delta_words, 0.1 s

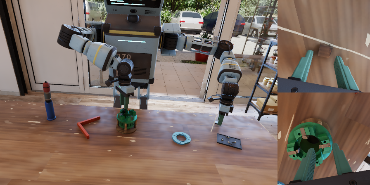R -52 481 832, -2 100 -1, -56 0 83, 32. L 510 589 881, 0 100 1, 40 -1 92, 42. Base. Camera 609, 2 44 90, 100 -5 0

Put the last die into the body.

R up 12 tipaway 0 L down 7 tipaway 0 B500500500
